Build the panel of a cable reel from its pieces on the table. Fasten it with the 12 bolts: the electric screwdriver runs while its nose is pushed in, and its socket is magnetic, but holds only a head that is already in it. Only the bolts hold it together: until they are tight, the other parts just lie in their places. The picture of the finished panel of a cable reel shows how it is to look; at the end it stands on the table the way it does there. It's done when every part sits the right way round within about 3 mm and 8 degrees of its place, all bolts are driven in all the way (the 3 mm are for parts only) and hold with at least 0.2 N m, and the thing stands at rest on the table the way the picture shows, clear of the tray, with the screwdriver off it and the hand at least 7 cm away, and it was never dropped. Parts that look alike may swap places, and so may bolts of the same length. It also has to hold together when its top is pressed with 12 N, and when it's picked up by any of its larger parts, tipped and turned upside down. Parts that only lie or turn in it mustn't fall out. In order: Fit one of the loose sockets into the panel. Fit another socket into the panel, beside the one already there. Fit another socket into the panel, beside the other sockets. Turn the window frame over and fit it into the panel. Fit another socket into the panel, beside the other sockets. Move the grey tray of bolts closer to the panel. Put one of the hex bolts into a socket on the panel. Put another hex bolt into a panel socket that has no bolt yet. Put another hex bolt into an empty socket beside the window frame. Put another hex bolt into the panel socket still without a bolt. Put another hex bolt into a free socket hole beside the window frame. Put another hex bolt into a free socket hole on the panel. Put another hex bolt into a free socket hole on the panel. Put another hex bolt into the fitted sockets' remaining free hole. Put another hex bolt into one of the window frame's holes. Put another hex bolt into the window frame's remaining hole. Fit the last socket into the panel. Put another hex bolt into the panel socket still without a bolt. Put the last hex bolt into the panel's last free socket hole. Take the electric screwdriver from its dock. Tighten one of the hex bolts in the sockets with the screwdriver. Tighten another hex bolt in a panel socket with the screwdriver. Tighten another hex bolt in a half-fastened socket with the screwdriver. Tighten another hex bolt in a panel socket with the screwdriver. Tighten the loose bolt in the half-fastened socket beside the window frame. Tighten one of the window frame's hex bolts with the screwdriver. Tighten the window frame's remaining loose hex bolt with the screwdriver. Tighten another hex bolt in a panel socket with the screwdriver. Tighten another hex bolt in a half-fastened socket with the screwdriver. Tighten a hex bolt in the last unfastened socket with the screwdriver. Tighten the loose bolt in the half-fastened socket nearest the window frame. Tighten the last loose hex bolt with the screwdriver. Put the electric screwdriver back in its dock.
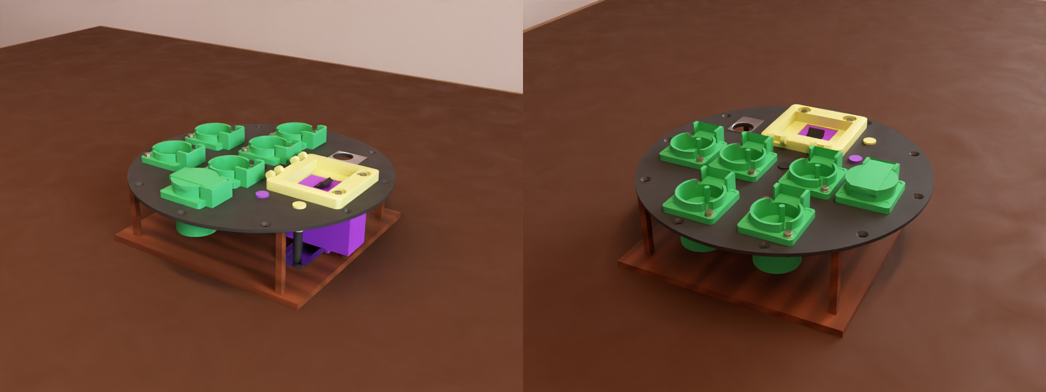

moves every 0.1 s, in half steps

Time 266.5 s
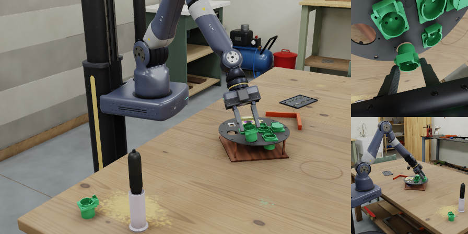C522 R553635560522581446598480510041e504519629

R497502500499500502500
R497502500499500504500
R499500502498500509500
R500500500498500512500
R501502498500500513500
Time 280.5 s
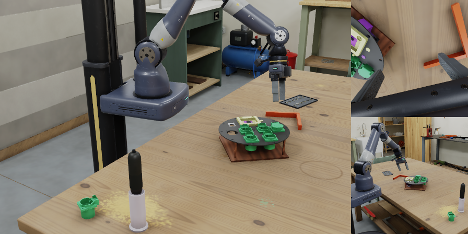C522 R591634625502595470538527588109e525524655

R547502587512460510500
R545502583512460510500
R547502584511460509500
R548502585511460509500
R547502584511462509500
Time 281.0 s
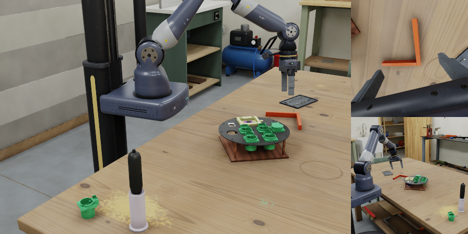C522 R604635649502598481499519598109e533530663

R546502586512462507500
R546502586512460505500
R547504584512460505500
R546510586512458505500
R544518584510460503500
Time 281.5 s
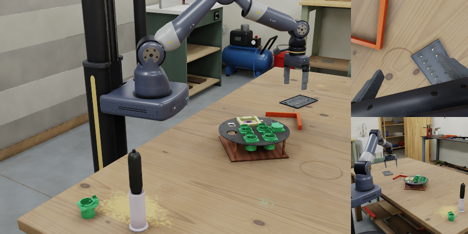C522 R618636673500600492461508592109e542540672

R541528576510464501500
R539544569510468501500
R528552550507476501500
R519556534506484500500
R509550518504490498500
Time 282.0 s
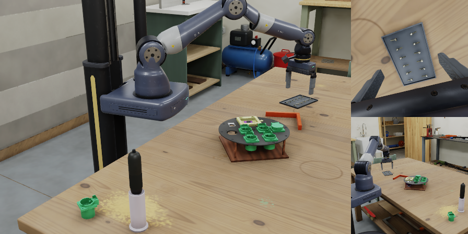C522 R627648689500600499439501579109e550555678

R502538507
R499524502
hold
R498502499500500500500
hold
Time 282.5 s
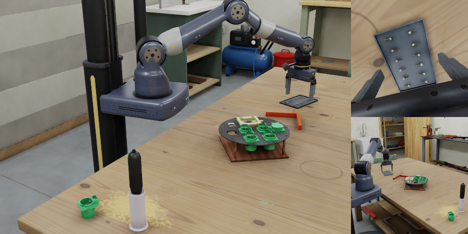C522 R628655690500600500437500578109e552559679

hold
hold
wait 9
R497502500
R497514500
R498522499
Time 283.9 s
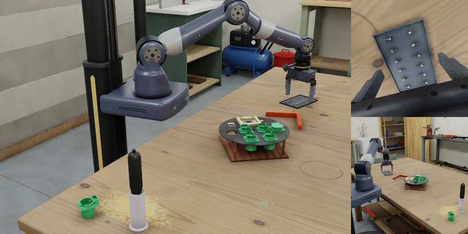C522 R628656690500600500437500578109e552560679

R498520499
R498512499
R498506499
R498500499500500500460
R498498499500500500460
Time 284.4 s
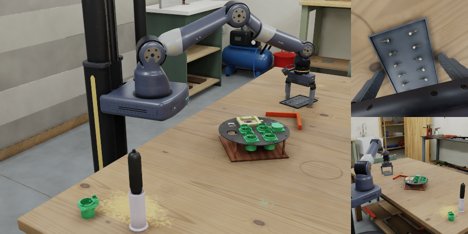C522 R628660690500600500437500578104e553562679

R497496500501500498460
R497498500501500498460
R497498500500500500490
R497498500500500500490
R497498500500500500490
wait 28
R497496500
R490488497500502500500
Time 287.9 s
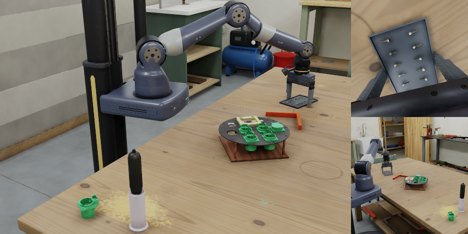C522 R628660690500600500437500578096e553562679

R476474491500506500500
R459464484500514500500
R444458476501520498500
R434468473500522500500
R433478475500522500500
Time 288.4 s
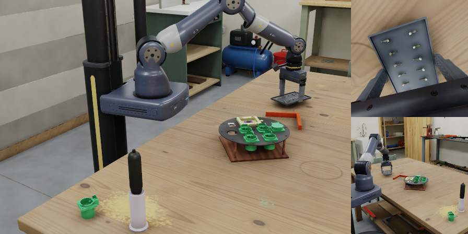C522 R616654686501600500448500585096e546547676

R431484473500522500500
R429484472500524500500
R429486472499524502500
R427488472500522503500
R431486473502522501500
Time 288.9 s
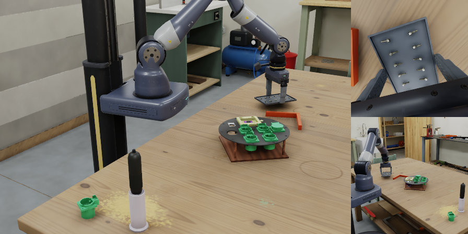C522 R597652679500600500468500595096e537534673

R429486472500524500500
R428486473500524500500
R430488475500522500500
R430490475500522500500
R428492473500522500500
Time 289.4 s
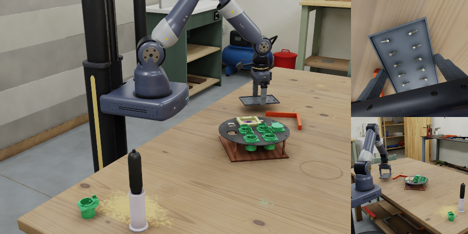C522 R578651672501600500490500599096e527524669

R429496472500522500500
R432504472500522500500
R443518478502518501500
R452532483502514501500
R471534491499508502500
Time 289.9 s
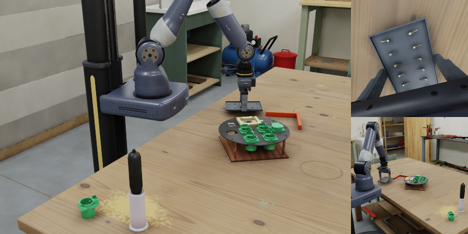C522 R562656665501600501508499600096e524521665

R487528497499504502500
R497512500
R498500499
hold
hold
hold
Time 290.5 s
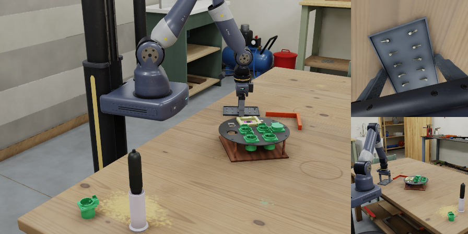C522 R561660665500600500510500599096e527524665

R497504500501500498514
R497504500500500500512
hold
R498502499
hold
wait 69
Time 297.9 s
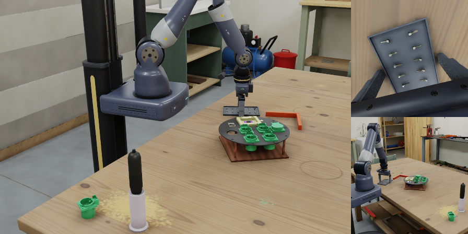C522 R561660665500600500510500599108e527524665

R498494499500498500500
R501478498499492502500
R504466501493482505500
R512468505488464511500
R515478504482450519460
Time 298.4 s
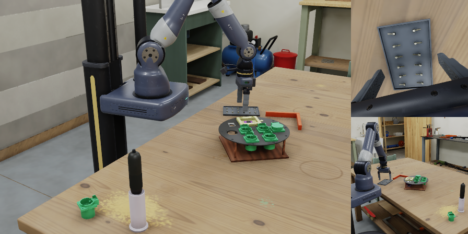C522 R562654666494600493490507599108e524522667

R519486503478446520460
R519490503475444523460
R516490503472444524460
R516490503471446525460
R517492501468450525460
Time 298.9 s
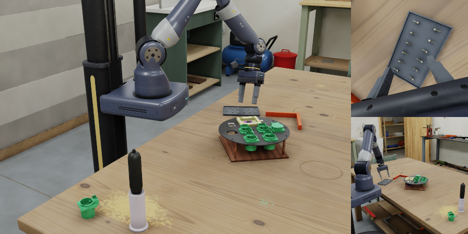C522 R568651666484591462439521576065e529527677

R519494503465450526460
R517494504464452527460
R516494503461454527460
R516498503460458526468
R516502503461464525500
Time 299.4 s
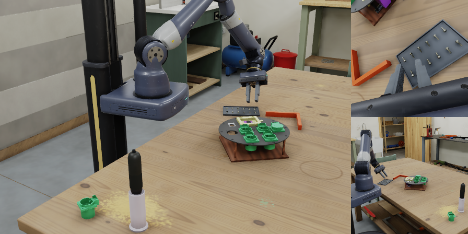C522 R573650668487567427409521535020e537539692

R513506500466472521500
R508510499473478517500
R506514500481484510500
R503516500489490504500
R500510500496496502500
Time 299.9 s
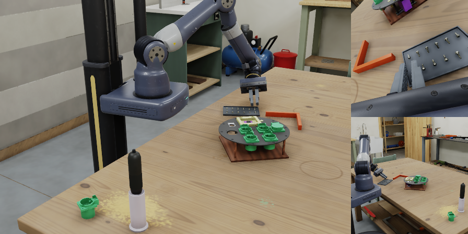C522 R575654668493550414402515516010e541551700

hold
hold
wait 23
R498502499
R498506499
R498508499
